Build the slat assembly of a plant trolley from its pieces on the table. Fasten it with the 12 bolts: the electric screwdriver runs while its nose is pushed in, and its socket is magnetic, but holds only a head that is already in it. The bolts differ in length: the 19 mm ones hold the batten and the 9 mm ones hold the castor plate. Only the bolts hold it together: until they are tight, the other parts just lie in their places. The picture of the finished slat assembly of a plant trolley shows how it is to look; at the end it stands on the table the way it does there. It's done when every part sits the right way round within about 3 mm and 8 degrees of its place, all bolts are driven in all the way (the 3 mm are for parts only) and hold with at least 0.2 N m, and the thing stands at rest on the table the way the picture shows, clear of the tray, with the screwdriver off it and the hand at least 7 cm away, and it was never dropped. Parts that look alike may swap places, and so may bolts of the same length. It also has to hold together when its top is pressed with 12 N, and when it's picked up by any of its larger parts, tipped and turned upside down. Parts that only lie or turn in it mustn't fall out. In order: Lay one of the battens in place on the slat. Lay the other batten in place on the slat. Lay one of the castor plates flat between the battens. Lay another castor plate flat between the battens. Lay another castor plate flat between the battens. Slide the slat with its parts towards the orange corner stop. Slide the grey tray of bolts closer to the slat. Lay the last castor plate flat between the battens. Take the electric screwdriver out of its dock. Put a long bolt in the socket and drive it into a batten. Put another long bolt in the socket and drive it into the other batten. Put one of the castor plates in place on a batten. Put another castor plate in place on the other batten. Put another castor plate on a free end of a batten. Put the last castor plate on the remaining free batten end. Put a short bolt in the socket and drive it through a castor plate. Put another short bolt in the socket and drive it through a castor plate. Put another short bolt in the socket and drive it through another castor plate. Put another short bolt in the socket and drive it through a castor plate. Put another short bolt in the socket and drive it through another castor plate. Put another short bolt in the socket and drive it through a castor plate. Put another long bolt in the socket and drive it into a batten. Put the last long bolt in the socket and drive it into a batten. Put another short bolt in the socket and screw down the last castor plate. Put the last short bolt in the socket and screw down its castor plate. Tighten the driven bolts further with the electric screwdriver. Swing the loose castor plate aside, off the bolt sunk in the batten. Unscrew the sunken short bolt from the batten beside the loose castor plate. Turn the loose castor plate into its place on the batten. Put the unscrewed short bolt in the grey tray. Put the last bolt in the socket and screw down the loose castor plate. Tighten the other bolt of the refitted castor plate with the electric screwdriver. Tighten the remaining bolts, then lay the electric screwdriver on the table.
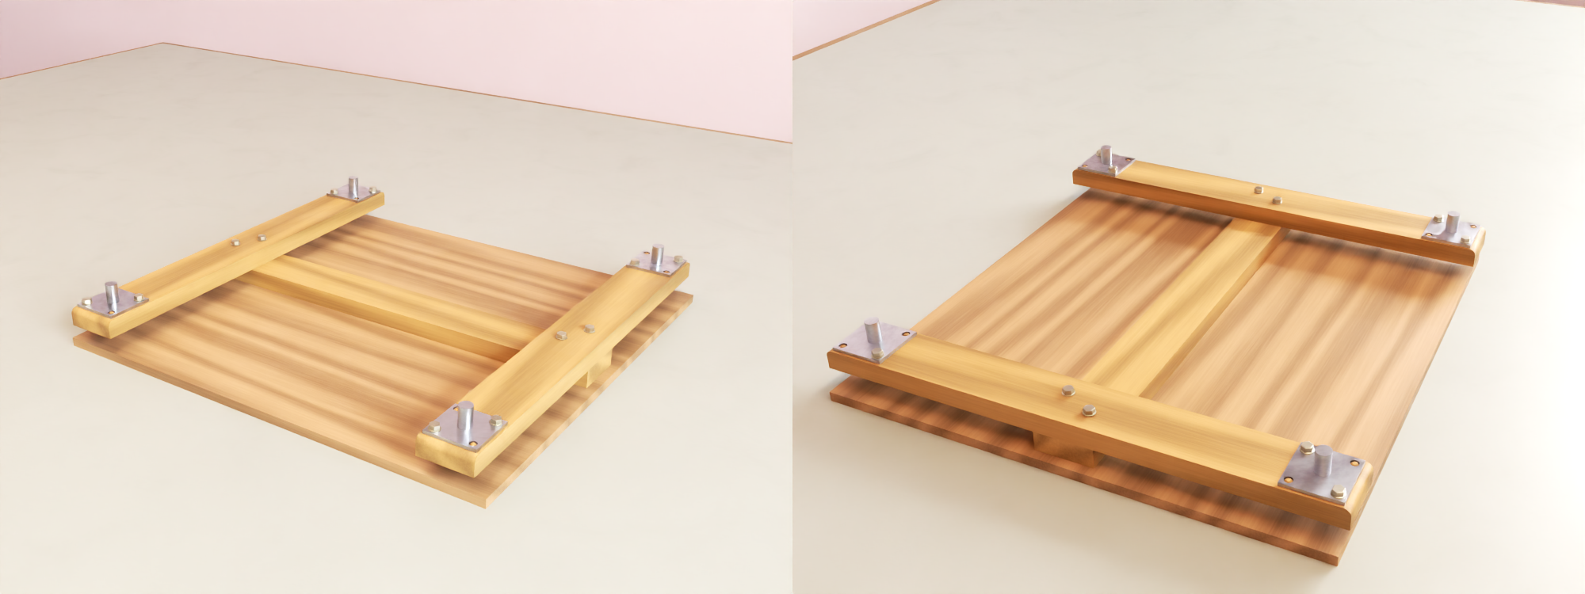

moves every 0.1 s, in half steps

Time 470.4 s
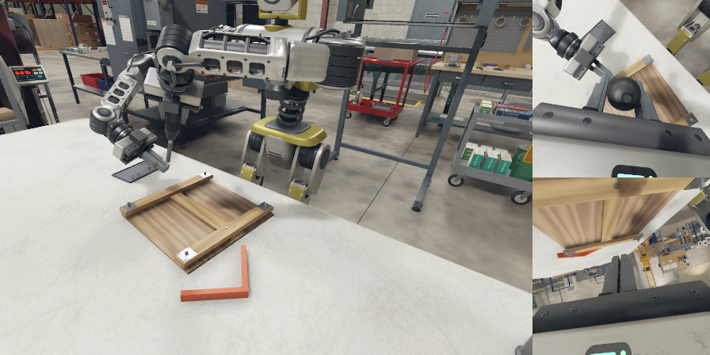C530 R436593422581553473537491592002e398540504 L447555416472575560596526512036e534517385

R502490497
hold
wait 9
R500498500
hold
hold
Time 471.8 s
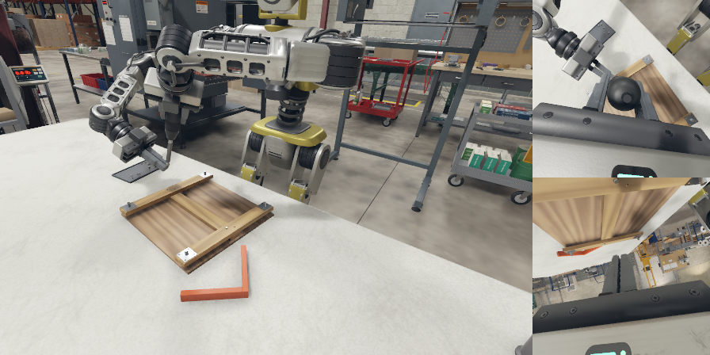C530 R436592421581552473537491593002e398540504 L447555416472575560596526512036e534517385

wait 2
L500500500
L497504501
L496508500
L496510500
L496508500
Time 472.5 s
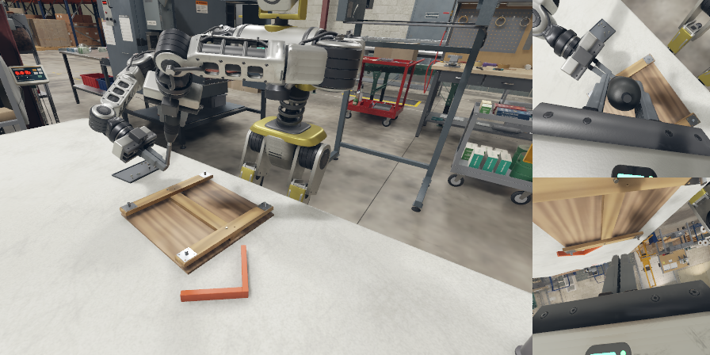C530 R436592421581552473537491593002e398540504 L446557416473575560596526512036e533518386

L497502498504492498500
L497500498507480497500
L498500499510466495500
L500500500512456491500
L497498501514450490500
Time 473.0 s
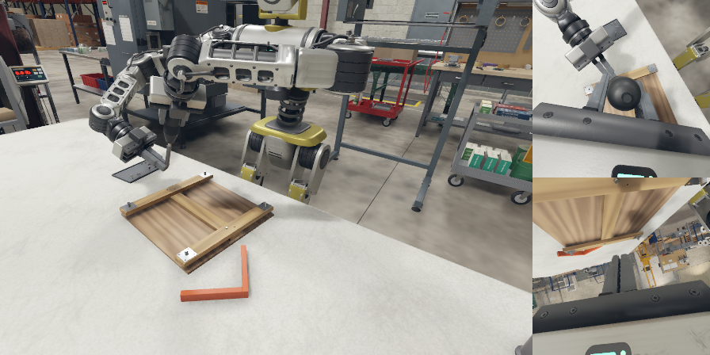C530 R436592421581552473537491593002e398540504 L445557415463573558592520534036e538519384

L494498501514450490500
L496498500515450491500e529482495
Re498496499 L498498496515450491500
L498496496515450491500
L498496496515450491500
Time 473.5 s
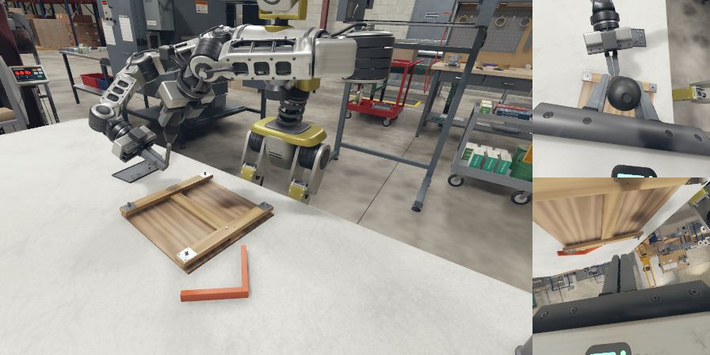C530 R436592421581552473537492593001e398539504 L444557415444570544564502577036e546513383

L499500497515450491500
L498498496515450491500
L498498496514452490500
L499498497512458491500
L499500497507480497500
